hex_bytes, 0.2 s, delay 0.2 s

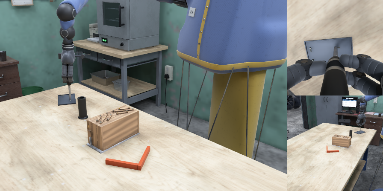R -403 474 1421, -7 100 3, 12 4 -99, 15, tips 0 -24 159, 15 16 158, -15 13 159. Base. Camera 593, 0 37 93, 100 0 0

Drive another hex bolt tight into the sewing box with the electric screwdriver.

8308437FB7DF7EA63DFE5800800800800800800800800800800800800
